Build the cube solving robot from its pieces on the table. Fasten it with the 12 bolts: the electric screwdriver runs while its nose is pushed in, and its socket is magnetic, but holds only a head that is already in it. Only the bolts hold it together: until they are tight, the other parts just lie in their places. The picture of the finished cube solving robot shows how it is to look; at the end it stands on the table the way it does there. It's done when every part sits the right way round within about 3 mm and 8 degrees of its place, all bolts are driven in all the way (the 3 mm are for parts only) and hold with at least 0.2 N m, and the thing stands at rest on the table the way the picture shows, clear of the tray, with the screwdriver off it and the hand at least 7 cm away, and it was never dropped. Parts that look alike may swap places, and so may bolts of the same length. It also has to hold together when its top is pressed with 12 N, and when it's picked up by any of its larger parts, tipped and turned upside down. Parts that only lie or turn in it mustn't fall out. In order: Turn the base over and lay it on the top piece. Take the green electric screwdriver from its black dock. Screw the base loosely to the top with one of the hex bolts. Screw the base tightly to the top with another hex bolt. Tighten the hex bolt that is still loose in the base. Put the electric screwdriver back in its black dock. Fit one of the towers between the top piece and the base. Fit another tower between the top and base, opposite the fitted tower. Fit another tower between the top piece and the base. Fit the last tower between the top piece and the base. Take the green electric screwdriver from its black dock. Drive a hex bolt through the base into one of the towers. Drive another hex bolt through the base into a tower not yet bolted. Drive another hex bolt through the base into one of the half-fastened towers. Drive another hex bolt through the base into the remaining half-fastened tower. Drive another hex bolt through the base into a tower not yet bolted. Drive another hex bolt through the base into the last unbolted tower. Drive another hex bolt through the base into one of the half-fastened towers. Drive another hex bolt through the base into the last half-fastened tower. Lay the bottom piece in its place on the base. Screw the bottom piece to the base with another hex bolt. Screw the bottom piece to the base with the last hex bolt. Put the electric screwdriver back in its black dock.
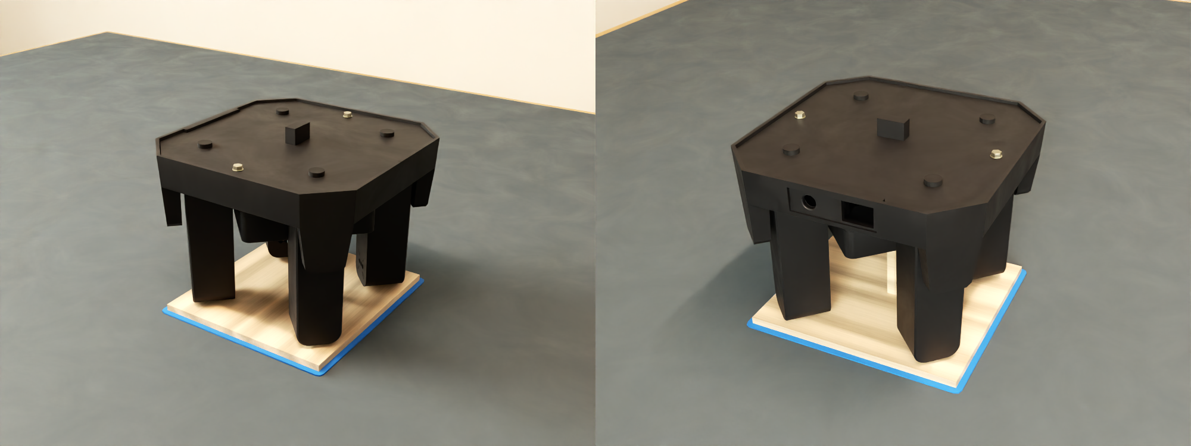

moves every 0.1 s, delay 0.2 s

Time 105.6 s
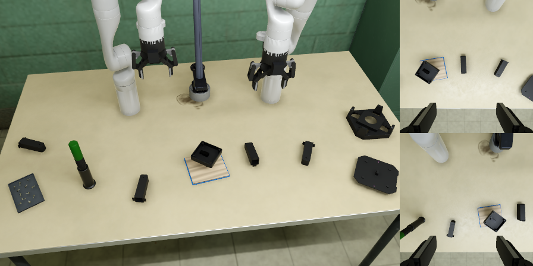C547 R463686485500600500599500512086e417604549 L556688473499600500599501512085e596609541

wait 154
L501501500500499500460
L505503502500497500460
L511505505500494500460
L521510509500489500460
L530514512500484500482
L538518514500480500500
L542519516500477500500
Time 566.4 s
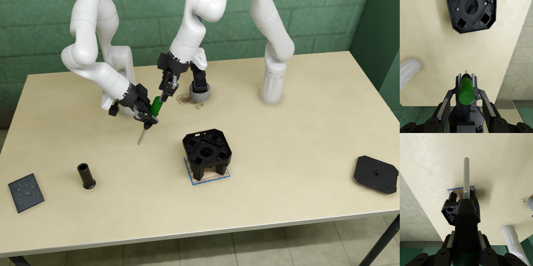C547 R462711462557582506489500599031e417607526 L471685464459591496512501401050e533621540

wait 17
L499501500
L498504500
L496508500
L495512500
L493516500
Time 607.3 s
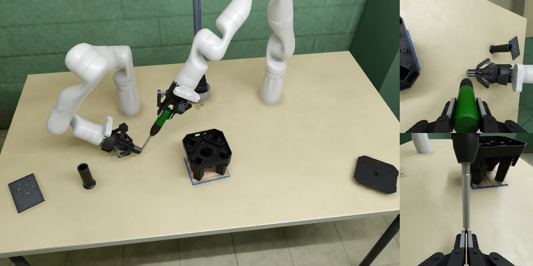C547 R439768475578562509512500401000e419653459 L468723479451587494413451490031e558615529

R500500500 L500500500500500500500
hold
hold
hold
hold
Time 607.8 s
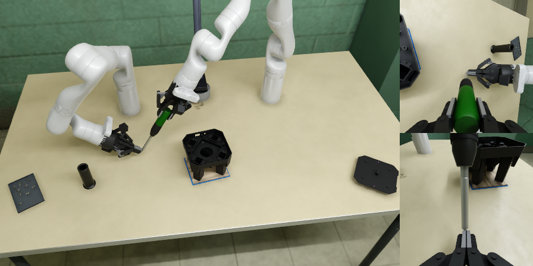C547 R439768475578562509511500401000e419653459 L468724479452587495413451490031e558615528

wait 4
R500500500500500500509
hold
L500498500500500501500
hold
L500497500500500502500
hold
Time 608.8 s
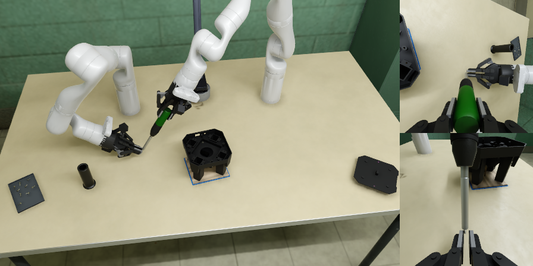C547 R439768475578562509512500401008e419653459 L468724479451587495413451489031e558615528

hold
hold
hold
hold
hold
hold
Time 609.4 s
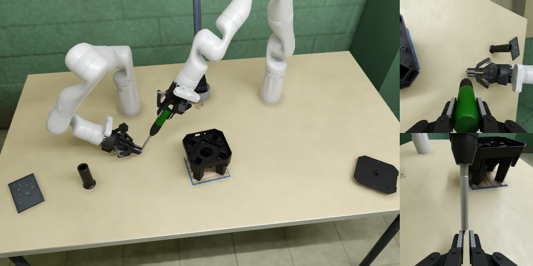C547 R439768475578562509512500401008e419653459 L468723479450587495414450490031e559615528

hold
hold
hold
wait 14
R500500500500500500505
hold
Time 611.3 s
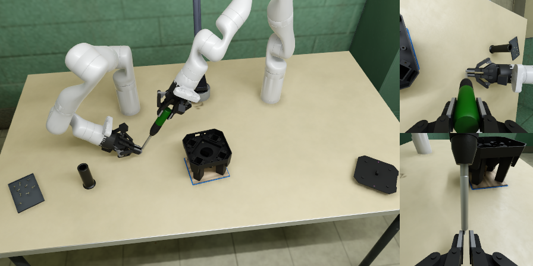C547 R439768475578562509512500401008e419653459 L468723479450587495414450489031e559615528

L500498500
R500500500500500500497
hold
hold
R500500500500500500507
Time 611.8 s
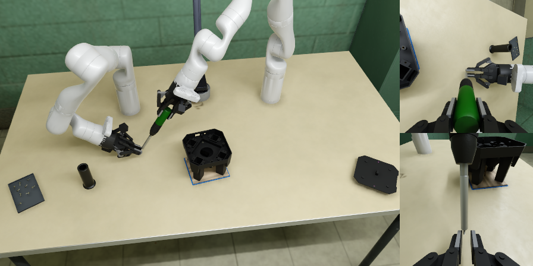C547 R439768475578562509512500401013e419653459 L468723479450587495414450489031e559615528

L501499500
hold
hold
hold
hold
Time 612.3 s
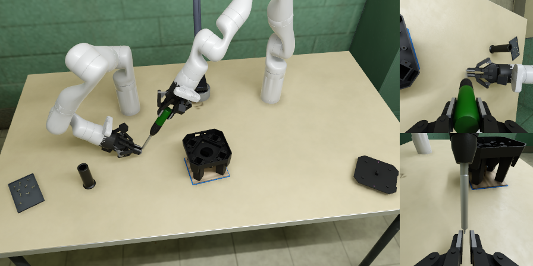C547 R439768475578562509512500401010e419653459 L468723479450587495414450489031e559615528

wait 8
L501498500
L502497500
L503494500
L503492501
L503492500
L503493500
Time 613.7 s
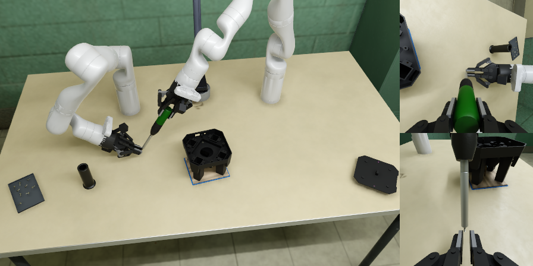C547 R439768475578562509512500401010e419653459 L469722479450587495414450489031e560614529

L503495500
L501495500
hold
hold
hold
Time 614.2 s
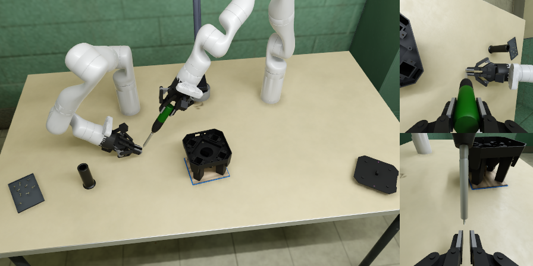C547 R439768475578562509512500401010e419653459 L470719479450587495414450489031e561613531

hold
hold
hold
hold
hold
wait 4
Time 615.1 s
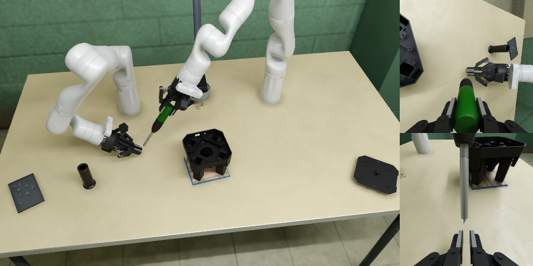C547 R439768475578562509512500401010e419653459 L470719479450587495414450489031e561613531

hold
hold
hold
hold
hold
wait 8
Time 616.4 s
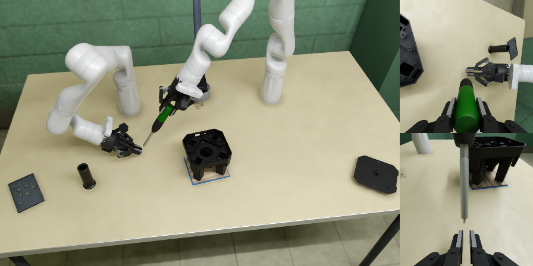C547 R439768475578562509512500401010e419653459 L470719479450587495414450489031e561613531

hold
hold
hold
hold
hold
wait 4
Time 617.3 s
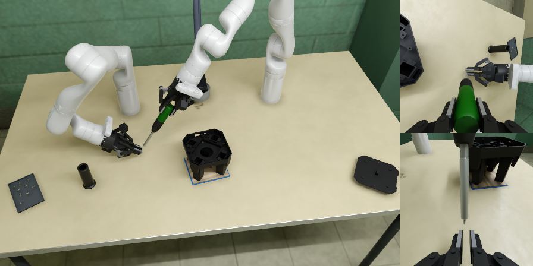C547 R439768475578562509512500401010e419653459 L470719479450587495414450489031e561613531

hold
hold
hold
hold
hold
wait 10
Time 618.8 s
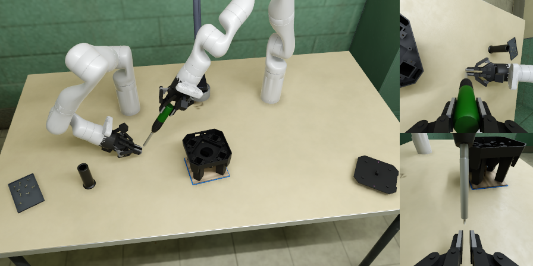C547 R439768475578562509512500401010e419653459 L470719479450587495414450489031e561613531

hold
hold
hold
hold
hold
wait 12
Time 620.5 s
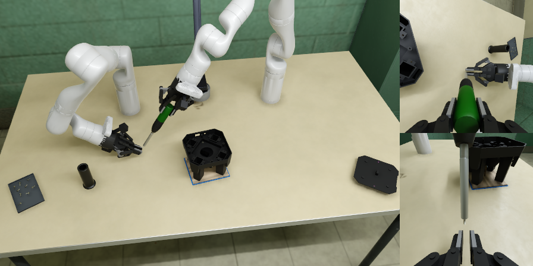C547 R439768475578562509512500401010e419653459 L470719479450587495414450489031e561613531

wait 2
R500499500 L501498500
R498496500 L503495501
R494491500500500500503 L506489500499499500500
R488484498500498501503 L511482498500499498500
R483476496499495502503 L515474496500500496500
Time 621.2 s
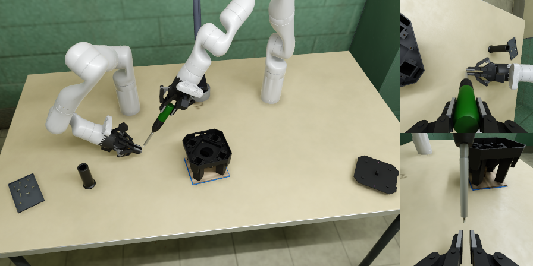C547 R438767475578562509512500401010e419652460 L471718479450587495414450489031e562613531

R478470494499491505503e510474520 L522468493501500493500
R473467491499487508496 L528463491501500491500
R468467487498484509500 L534463487501500489500
R464470485497482510500 L536466486501500489500
R460473483496480511500e509490510 L537470485501500488500
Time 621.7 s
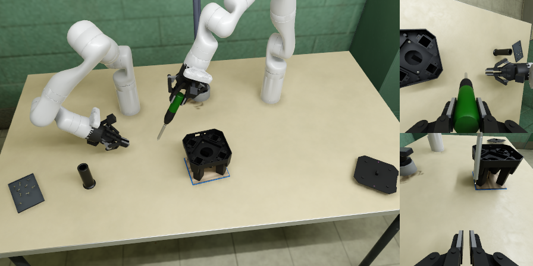C547 R427753472570569519526500403007e421641469 L482702476461592496409461488031e564611536

R457475481496479511500 L538474484501500488500
R453479479495478510500 L542477482501500488500
R452484477494478510500 L547482480501500487500
R451489477493478510500 L548492480502500487500
R450493477492479509500 L544502482502500488500
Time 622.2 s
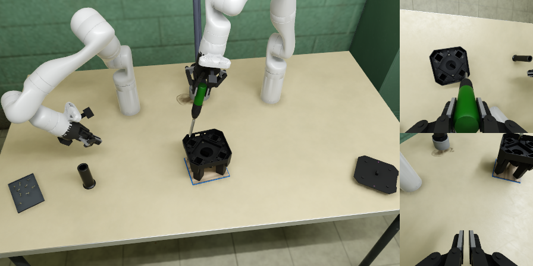C547 R404739462546583533559500419008e424635474 L504688468482598497402482488031e564611534

R450498478491479508500 L535509486501500491500
R451501479491480508500 L524511490501500494500
R453506478490480507500 L512510495500500496500
R452511477489480507500 L505508497
R452516476489479506500 L501503499
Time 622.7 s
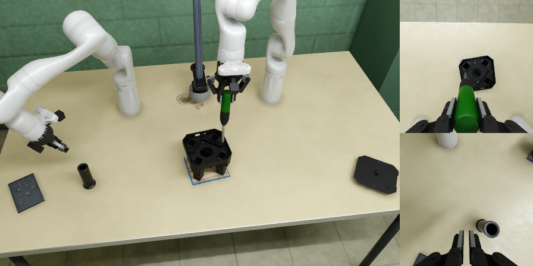C547 R378737449520593531585500447008e418636473 L522690461498600500401498488031e563614529

R453520476488479505500
R454525477488479504500
R456528478487479503500
R460531480487480502500
R464532484488481502500
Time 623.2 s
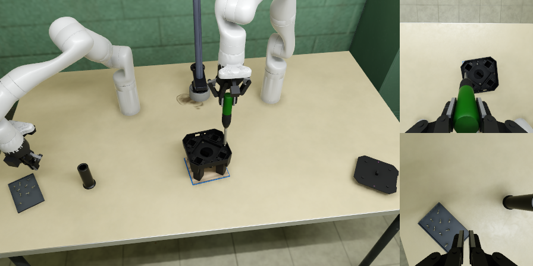C547 R353747436503599515599499483008e408639471 L522692461499600500401499488031e563614528

R470533486489483501500
R475534488490485500500
R481534491492488500500
R489529495494493500500
R496523498496497500500
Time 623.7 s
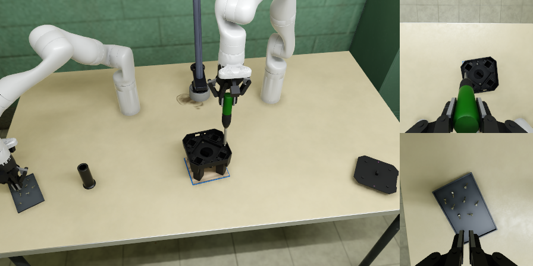C547 R336764428501600497599500515008e393645470 L522692461499600500401499488031e563614528

R498516500
R500509500
R500503500500500500500
hold
hold
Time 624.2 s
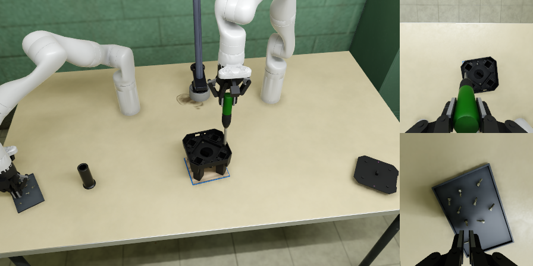C547 R334773427501600493598500520008e387649469 L522692461500600500401500488031e563614528

hold
hold
hold
hold
hold
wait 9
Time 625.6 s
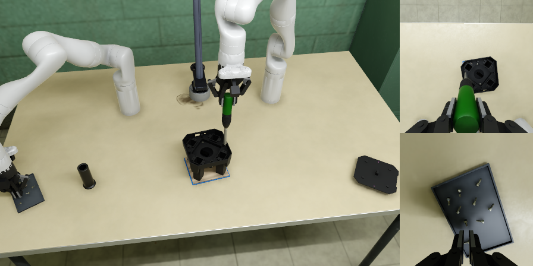C547 R334773427501600493598500520008e387649468 L522692461500600500401500488031e563614528

hold
hold
hold
hold
hold
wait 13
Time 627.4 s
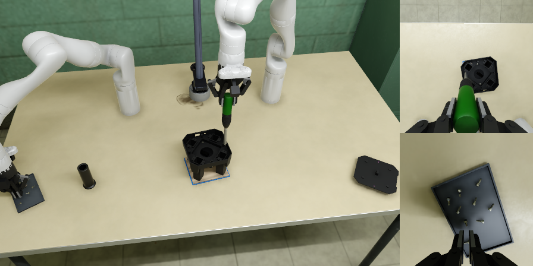C547 R334773427501600493598500520008e387649468 L522692461500600500401500488031e563614528

hold
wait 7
R500501500 L500501499
R500502500 L500505499
R500504501 L501509499
R500505501 L501511499
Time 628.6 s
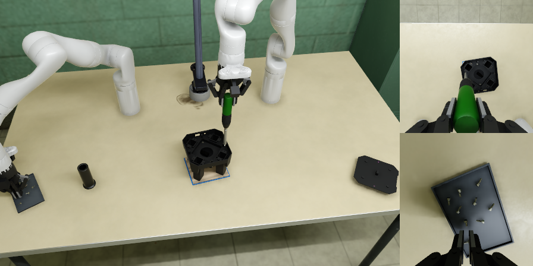C547 R334773427501600493598500520008e387649468 L522692461500600500401499488031e563614528

R500506501 L501509500
R501506500 L500508500
R500505500 L500505500
R500503500 L500504500
R500502500 L500502499
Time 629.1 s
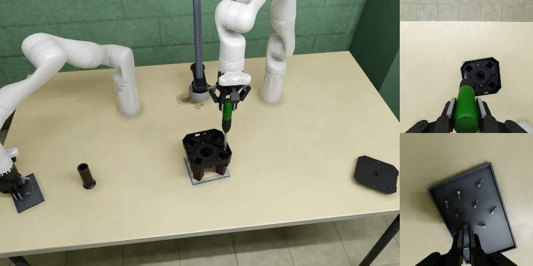C547 R334776427501600493598500520008e386650468 L523698460500600500401500488031e563614528

R501502500 L500502499
R500502501
hold
R499501500 L500500501
R500501500
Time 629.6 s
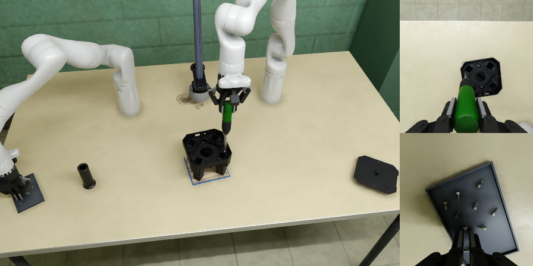C547 R334777427501600493598500520008e386651467 L523699460500600500401500488031e563614528

hold
R500502500500500500493 L500500500
L500501500
L500501500
hold
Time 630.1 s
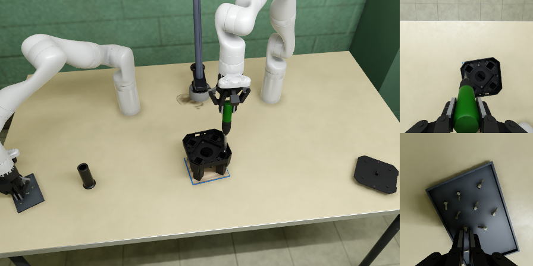C547 R334777427501600493598500520002e386651467 L523700460499600500401499488031e563614528

hold
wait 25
R501498501 L500500500
R501494501
R502485501501501500500 L500500500
R504475500502503500500e509488506 L500500500
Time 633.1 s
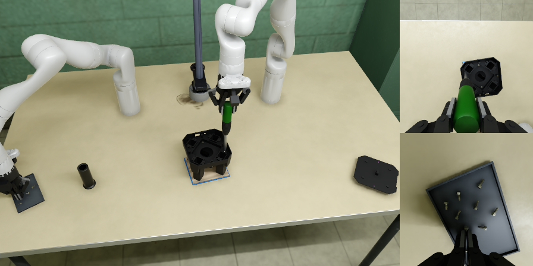C547 R334777427501600493598500520002e386651467 L523700460499600500401499488031e563614528

R511468504505507501500 L500501500
R518465510508511501500
R527466514511514500500e536491496 L500501500
R532467516513517500500
R538470518514519499500
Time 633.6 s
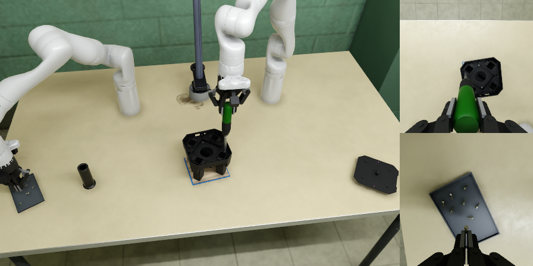C547 R338764430500600499600500510002e394644470 L523701460500600500401499488031e563614528

R542472519515520498500 L500501500
R545477521515520496500
R548480522515520495500
R550485523515520494500
R552488522514520493500
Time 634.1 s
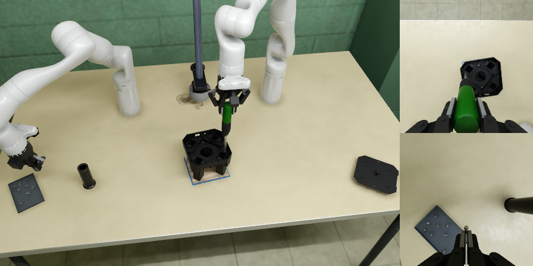C547 R359748440506597522597500476002e411641469 L523701460500600500401500488031e563614528

R553494523513521492500
R552498524513521491500
R552503523512520490500
R552507522511520489500
R552511522510521489500
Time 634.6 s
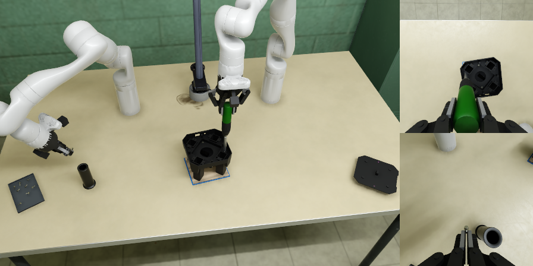C547 R385743453528588539581500442002e419641468 L523701460500600500401499488031e563614528

R551514522510521488500
R550519520509521487500e499510491
R548523519507521487500
R546527519506521487500
R543531520505521486500e484525483
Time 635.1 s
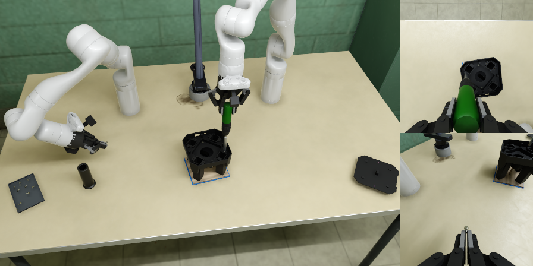C547 R413749465558572538554500416002e420644466 L523701460499600500401499488031e563614528

R539532517504520487500
R533531513503519488500
R524525509502515491500
R515518506501510494500
R508510503500505497500
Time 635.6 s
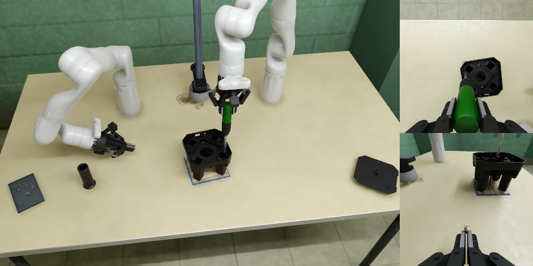C547 R435764474583553518522500402002e412657457 L523701460499600500401499488031e563614528

hold
R500501500500501500500
hold
hold
hold
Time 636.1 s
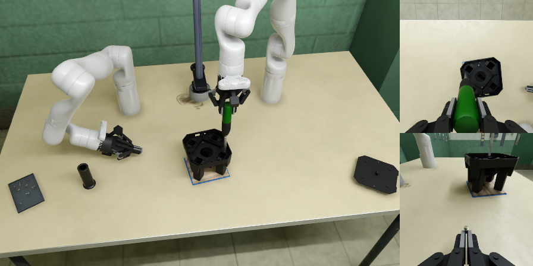C547 R439769476587547511512500401002e407664454 L523701460500600500401499488031e563614528

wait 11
L500500499
hold
L499500499
hold
hold
hold
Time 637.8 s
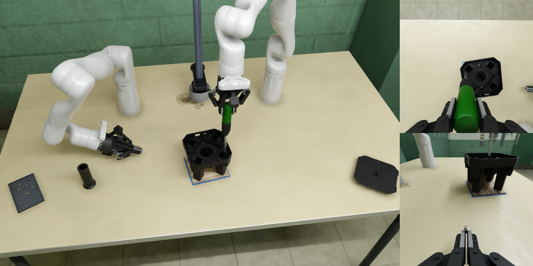C547 R439769476587547511512500401002e407664454 L523701460500600500401500488031e563614527

L500500501
L500500502
hold
L500500500
L501500498
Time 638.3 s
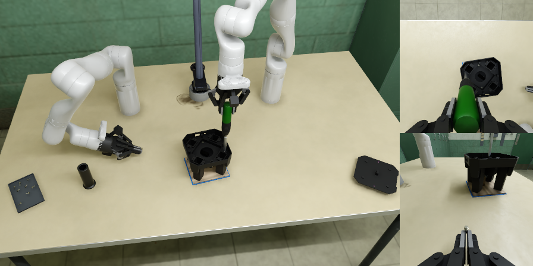C547 R439769476588547510512500401002e407664454 L523701461500600499401500488031e563614528

L502500498
hold
hold
L500500500
hold
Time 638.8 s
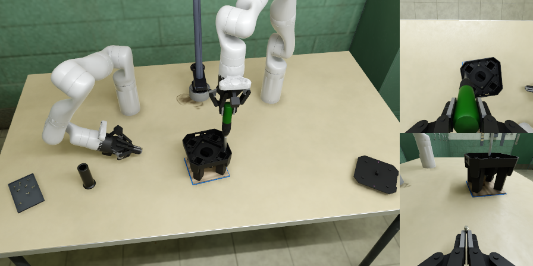C547 R439769476587547510512500401002e407664454 L523701460499600500401499488031e563614527

L500501500
hold
hold
L500501500
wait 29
L500502500
L500503500
L500504500
L500504500
hold
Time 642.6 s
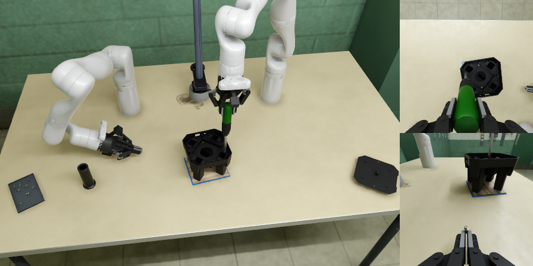C547 R439769476587547510512500401002e407664454 L523701460499600500401499488031e563614528

L500504500
hold
L500504500
hold
L500504500
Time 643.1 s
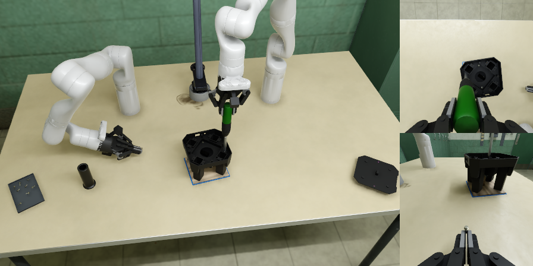C547 R439769476587547510512500401002e407664454 L523702460499600500401499488031e563614527

hold
L500504500
hold
hold
hold
